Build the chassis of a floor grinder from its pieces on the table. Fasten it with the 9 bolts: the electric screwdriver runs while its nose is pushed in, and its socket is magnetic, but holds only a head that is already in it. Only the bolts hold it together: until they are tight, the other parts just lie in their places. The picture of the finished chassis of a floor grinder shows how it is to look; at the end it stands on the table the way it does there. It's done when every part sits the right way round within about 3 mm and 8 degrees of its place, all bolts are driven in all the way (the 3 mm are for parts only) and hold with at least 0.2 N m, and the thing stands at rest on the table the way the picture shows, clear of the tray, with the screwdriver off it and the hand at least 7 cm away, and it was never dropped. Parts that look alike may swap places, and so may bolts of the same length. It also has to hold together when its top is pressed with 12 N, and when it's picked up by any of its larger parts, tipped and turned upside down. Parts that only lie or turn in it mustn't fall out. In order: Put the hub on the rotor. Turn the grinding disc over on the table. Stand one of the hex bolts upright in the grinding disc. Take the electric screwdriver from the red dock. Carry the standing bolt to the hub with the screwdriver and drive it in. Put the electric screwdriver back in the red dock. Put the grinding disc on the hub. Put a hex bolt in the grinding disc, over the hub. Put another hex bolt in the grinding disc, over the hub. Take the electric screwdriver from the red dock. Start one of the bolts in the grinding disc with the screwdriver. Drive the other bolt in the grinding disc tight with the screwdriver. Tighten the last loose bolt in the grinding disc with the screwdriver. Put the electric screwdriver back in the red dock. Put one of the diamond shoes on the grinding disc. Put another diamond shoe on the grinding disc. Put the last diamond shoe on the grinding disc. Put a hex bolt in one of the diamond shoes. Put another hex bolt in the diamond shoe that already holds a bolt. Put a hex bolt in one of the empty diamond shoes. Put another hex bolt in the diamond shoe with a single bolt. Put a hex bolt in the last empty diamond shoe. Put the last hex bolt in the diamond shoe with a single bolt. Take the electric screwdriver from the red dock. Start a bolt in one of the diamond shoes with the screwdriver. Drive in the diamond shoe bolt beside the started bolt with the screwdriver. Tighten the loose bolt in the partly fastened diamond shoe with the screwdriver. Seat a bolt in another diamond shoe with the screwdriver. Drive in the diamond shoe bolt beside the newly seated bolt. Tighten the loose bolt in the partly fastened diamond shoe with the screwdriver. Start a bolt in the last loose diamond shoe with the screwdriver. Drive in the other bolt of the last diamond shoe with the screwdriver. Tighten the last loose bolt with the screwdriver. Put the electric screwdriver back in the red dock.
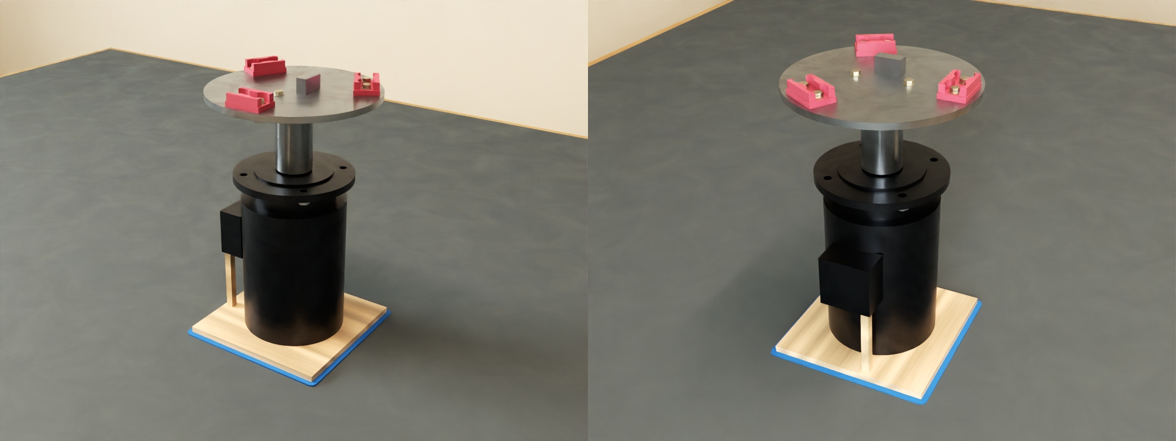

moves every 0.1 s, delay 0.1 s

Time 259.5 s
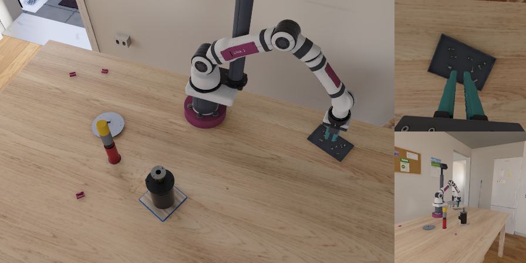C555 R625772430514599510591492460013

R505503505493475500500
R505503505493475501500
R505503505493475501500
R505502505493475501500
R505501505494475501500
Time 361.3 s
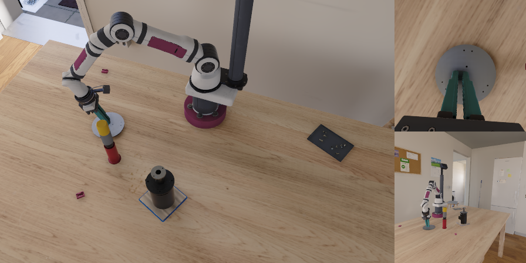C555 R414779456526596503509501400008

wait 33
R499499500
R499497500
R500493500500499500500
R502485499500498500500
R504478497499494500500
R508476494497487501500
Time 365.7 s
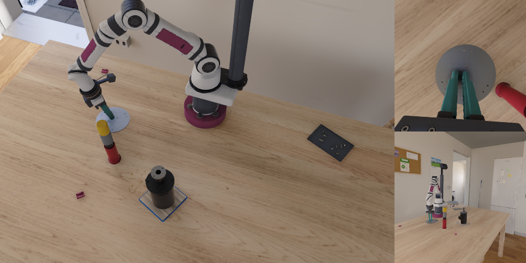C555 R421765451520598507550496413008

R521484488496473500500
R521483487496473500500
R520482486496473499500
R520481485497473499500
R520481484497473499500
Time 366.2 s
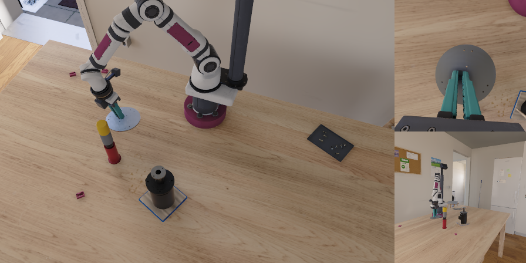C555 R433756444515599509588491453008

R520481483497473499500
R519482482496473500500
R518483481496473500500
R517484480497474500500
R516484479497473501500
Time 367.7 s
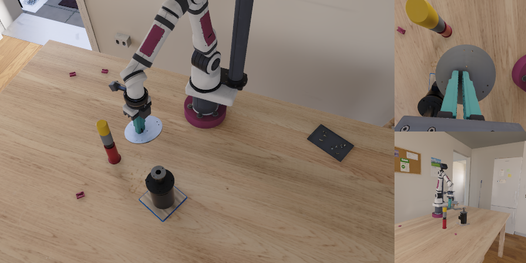C555 R456734412493600500558505581008

R512486473497473504500
R512486472496474504500
R512487472496474505500
R512487472497473505500
R513488472498473505500
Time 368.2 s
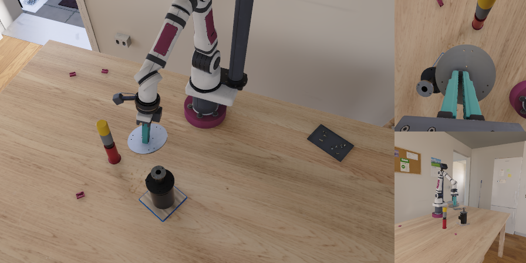C555 R464727396486598488507513599008

R513490472498474505500
R512492472499474506500
R511494473501473506500
R511497473502473506500
R512499475502474505500
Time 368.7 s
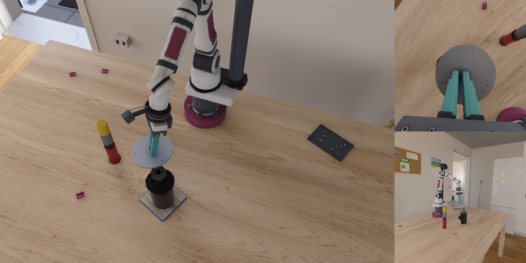C555 R469724384484597482463511592008

R511501477503475505500
R509503479503477505500
R508507482503481504500
R506510487502487503500
R502512494500493502500
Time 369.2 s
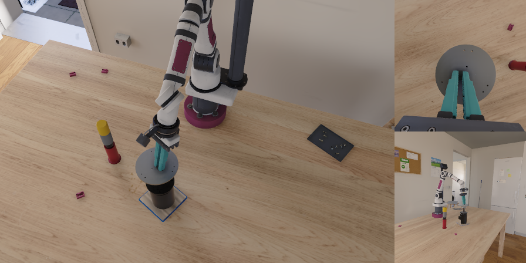C555 R475727373483597480428502570008

R500511499
R500506500500500500500
hold
hold
hold
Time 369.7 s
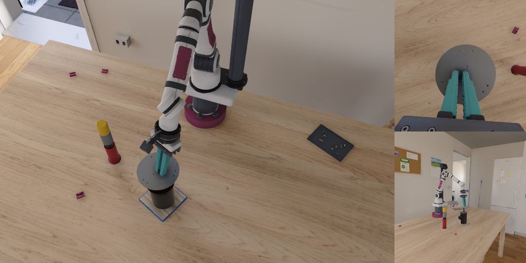C555 R475730372483596480427502568008

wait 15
R500500500500500501500
R499503500501500501500
R499504500
R500502500
R500501501
R500501501
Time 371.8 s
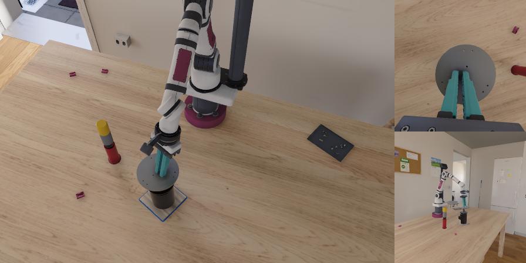C555 R475732372483596480427501568008

hold
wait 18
R500500500500500500515
R499501500500500500512
hold
hold
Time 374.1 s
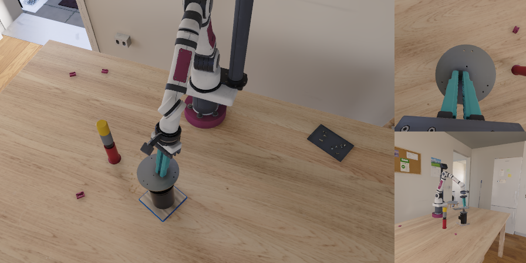C555 R475732372483596480427501568008

hold
hold
hold
hold
hold
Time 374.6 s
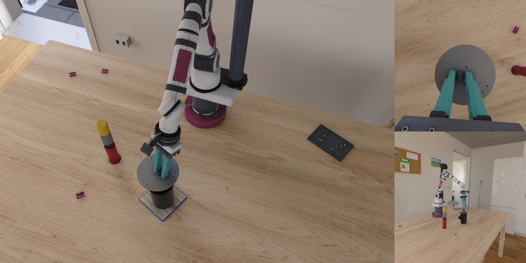C555 R475733372482596480427501568020

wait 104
R500498500
R501495500
R502488500
R506482502501499500500
R521481507503497501500
R537485511505495502500
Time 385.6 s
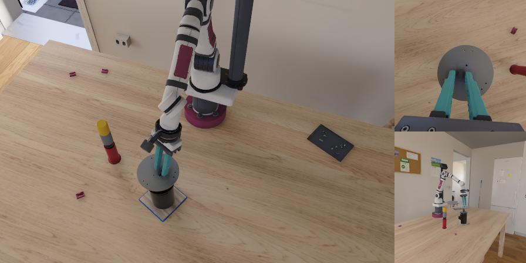C555 R477727373482597481426500567020

R547492514506494502500
R552499517507494501493
R553505518507494499500
R553510517508494498500
R553514516508494497500
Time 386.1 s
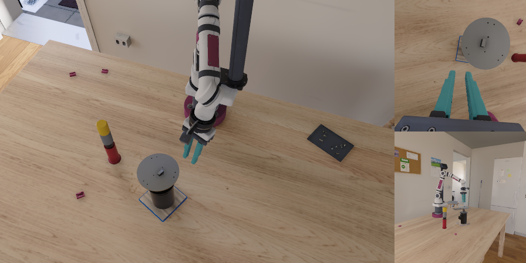C555 R499724380480597488420491560014

R553517516508494497500
R553518516507495497500
R552518516507495497500
R552519516507495497500
R552519516506495497500
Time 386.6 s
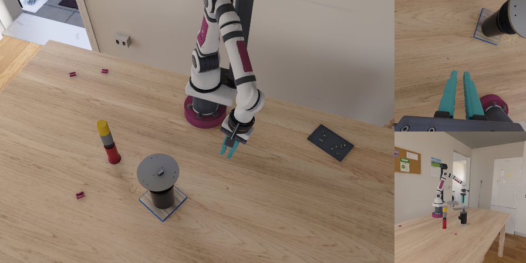C555 R526732389483599499415486550013

R552519517505495497500
R551518517505495497500
R551519516504495497500
R552520516503495497500
R552520516503496497500
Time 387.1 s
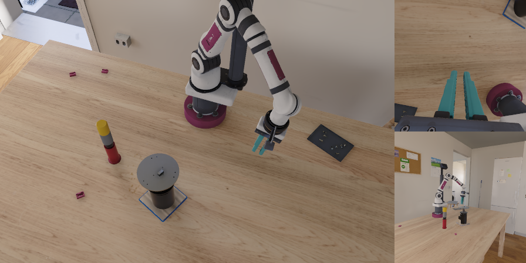C555 R556743399485599506410484540013

R552519516503497497500
R551519516503497497500
R551520517502497496500
R551521518501497496500
R551521518501497496500
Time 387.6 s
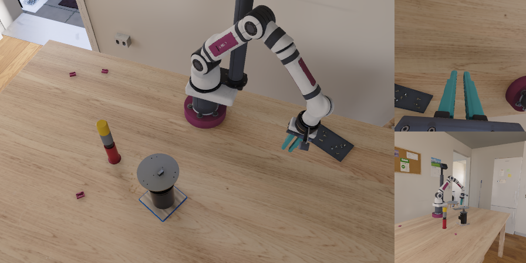C555 R579752407486599509407484533013

R551521517501497495500
R551521516501498494500
R551520516500498494500
R551520517499497493500
R549521516498497493500
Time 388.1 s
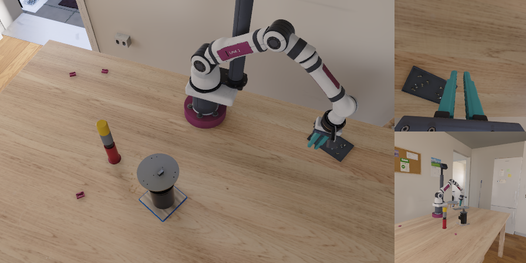C555 R606762416492599510405489529013

R546521514497498493500
R537522512498498493500
R527523509499498494500
R515521505
R506516503
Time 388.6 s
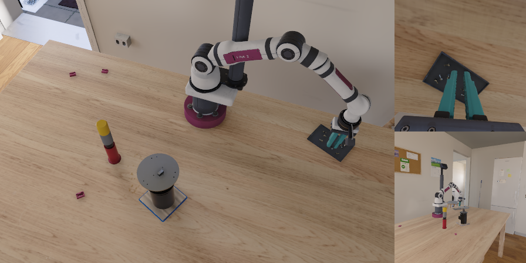C555 R627775423501600506403499524013

R502509500
hold
hold
hold
hold
hold
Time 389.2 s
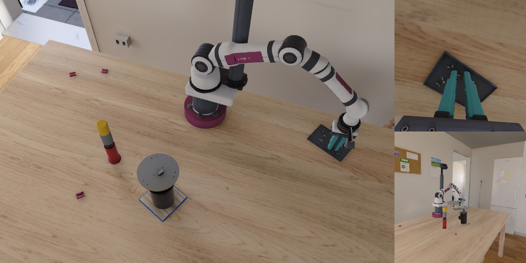C555 R628778423502600506403501524013

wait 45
R500502501
R501506501499501500500
R501508501
R500507500
R500505500
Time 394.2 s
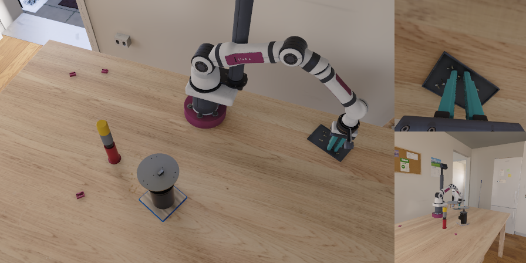C555 R628781424502600505403501525013

R500503500
R501502500
hold
R500500500500500500487
hold
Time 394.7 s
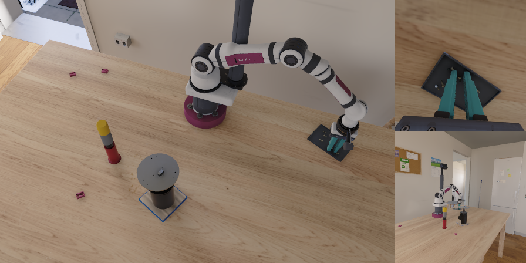C555 R628781424502600505403501525013

hold
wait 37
R500499500
R500497500
R499490500501501500500
R497482499501504500500
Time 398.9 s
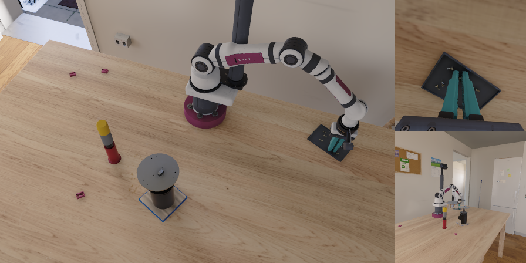C555 R628780424502600506403501525006

R491479495503511502500
R483480491506518504500
R479483489507523505500
R478486488508526505500
R477489488508527506500
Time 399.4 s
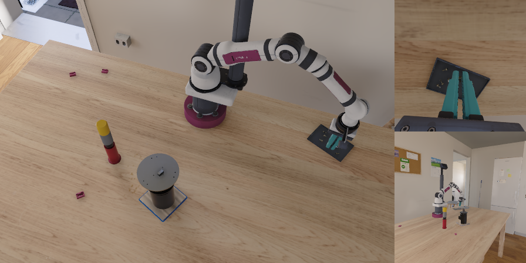C555 R621770420501599513414494551006

R477489488509527506500
R477489487509527507500
R477489487508527507500
R476489486508527506500
R475489485508526506500
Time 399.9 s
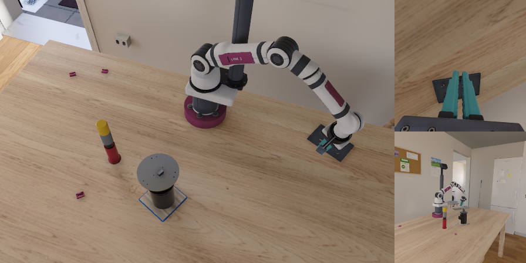C555 R609764413501596528450476583006

R474488484509526507500
R473488483508526507500
R471488481508526507500
R469488480508526507500
R467487479508526507500
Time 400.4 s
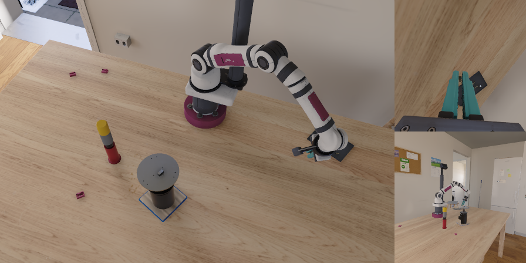C555 R595758404507591540498460592006

R465487478508526507500
R463487477509527506500
R462487478509527506500
R462486479508526506500
R461485479508526506500
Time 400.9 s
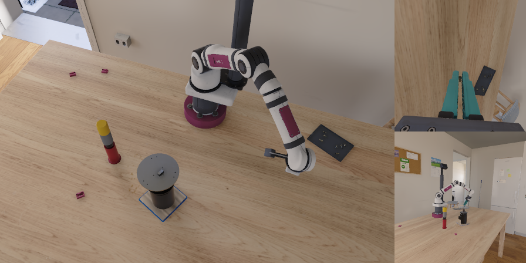C555 R578751393519586547540450576006

R461485480509526505500
R461485481509526504500
R461485482509526504500
R460485483509526504500
R459485484509526503500
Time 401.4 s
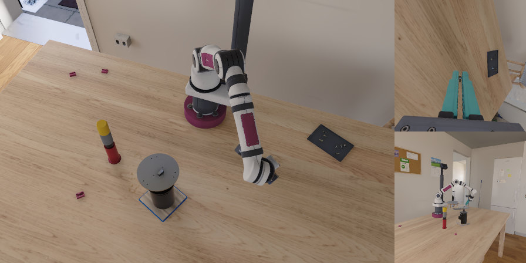C555 R556742382537580547576445535006

R459484485509526502500
R459484487510527502500
R458485488510527501500
R457484489510526500500
R457483491510526500500
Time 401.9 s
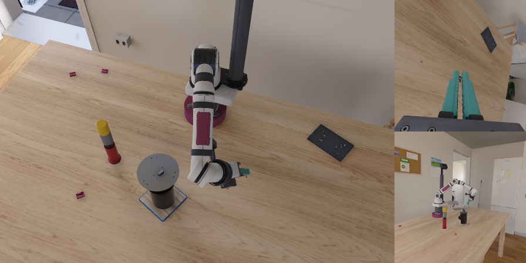C555 R537735375554575538583445490006

R457483493511526499500
R457483494511526498500
R459484496511525497500
R461485497512525496500
R463487498513524495500
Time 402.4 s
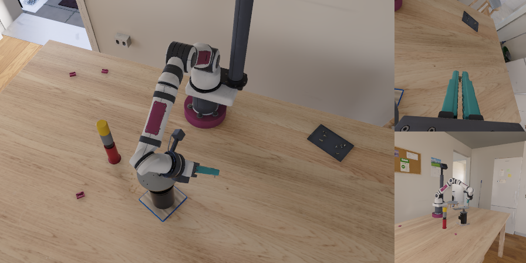C555 R512725370573566520562450439006

R464490499514523493500
R466493500515522492500
R468494500515522491500
R470496501516521490500
R471497501516521490500
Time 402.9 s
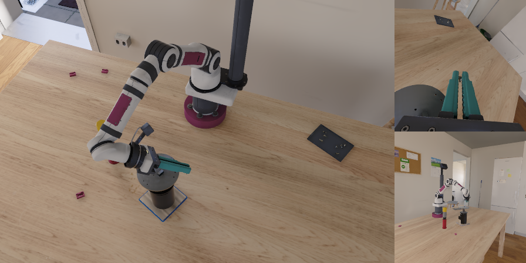C555 R496720370584553504528463411006

R471499501517520489500
R471501502517519487500
R471504503516518486500
R473506503515516487500
R476510502514514488500
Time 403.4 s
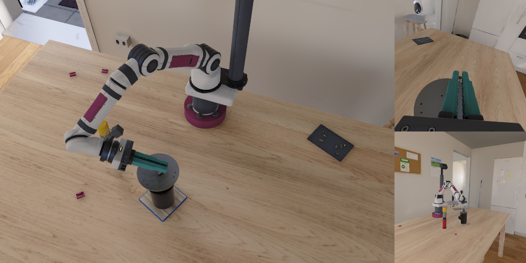C555 R479720370593533484485495401006

R481514502511511490500
R488516501507507494500
R495516500
R499511500
R500505500500500500500
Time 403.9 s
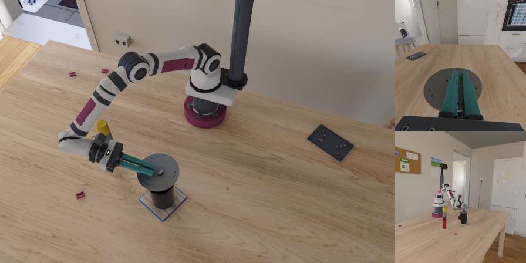C555 R472726371594525476472511405006

hold
hold
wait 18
R500501500
R500502500
R500503500
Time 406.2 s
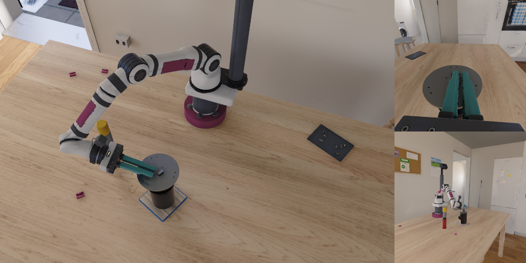C555 R472728371594525476472511405006

hold
R501502500
hold
hold
R500501500
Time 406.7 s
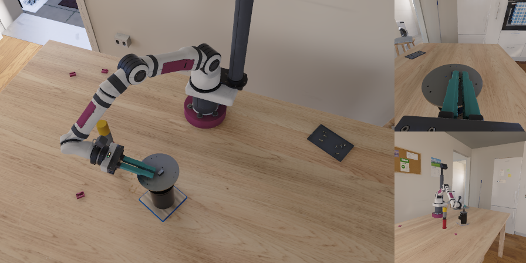C555 R472729371594525476472511405006

hold
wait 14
R500501500
R500502500500500500514
R500502500500500500507
hold
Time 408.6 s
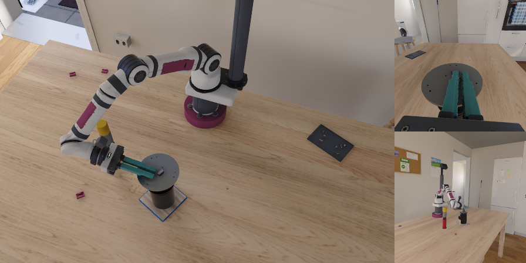C555 R472729371594525476472511405006

hold
hold
hold
hold
hold
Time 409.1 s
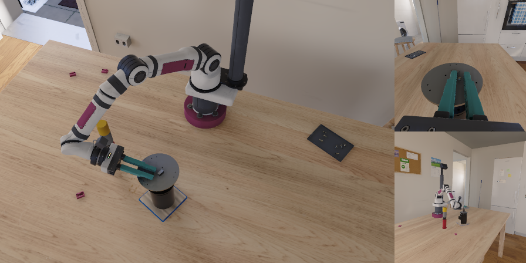C555 R472730371594525476472511405013

hold
hold
hold
hold
hold
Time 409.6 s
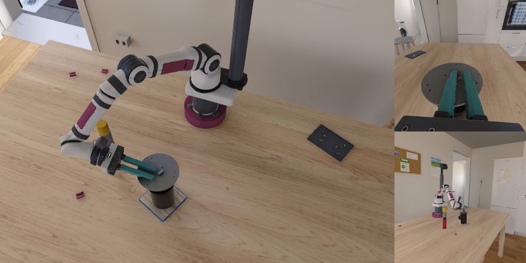C555 R472730371594525476472511405013

hold
hold
hold
hold
hold
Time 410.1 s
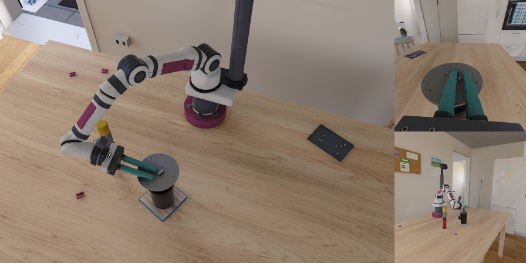C555 R472730371594525476472511405013

hold
hold
hold
hold
hold
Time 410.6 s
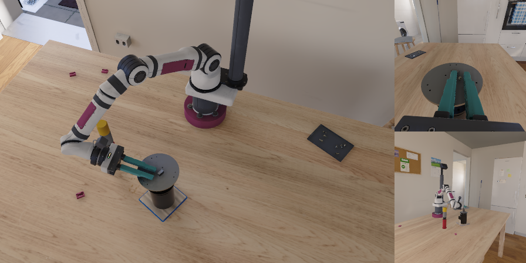C555 R472730371594525476472511405013

hold
hold
hold
hold
hold
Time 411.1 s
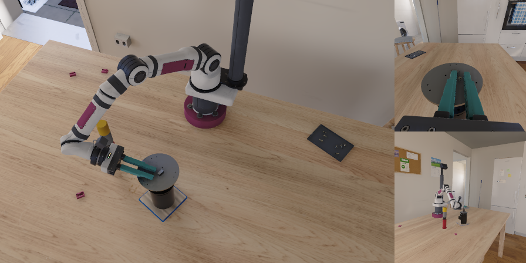C555 R472730371594525476472511405013

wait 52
R500498500
R500496500
R502490500499499501500
R505483500499498502500
R516482499497492506500
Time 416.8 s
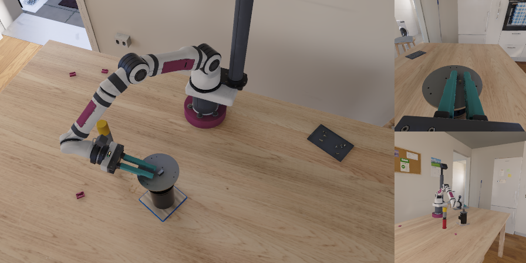C555 R473726371594526477473510404013

R529484499494485510500
R537489499492480513500
R539494499491478514500
R541498500491477513500
R541501501491477512500
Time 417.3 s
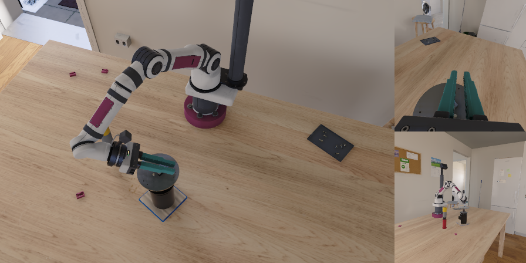C555 R491721371589545504507494400013

R542505502492476511500
R544508502492475509500
R546512503493474508500
R547515504493474507500
R548516506494474505500
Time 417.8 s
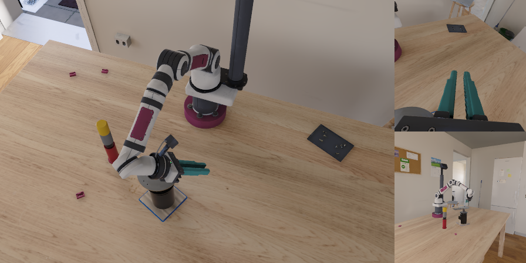C555 R512725373573560531548486413013

R548517507494475504500
R547518508494475503500
R547518510495475502500
R547518512495475502500
R546517513494475501500
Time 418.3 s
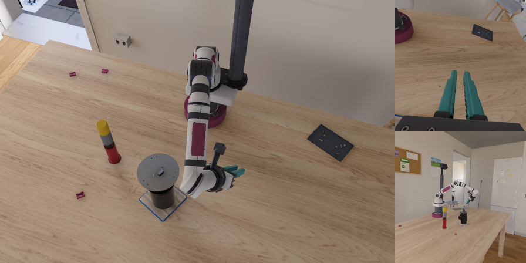C555 R539735378546570555585482451013

R545517514493475500500
R545517514493475499500
R545517516493475499500
R545517517493475499500
R546516518493475498500
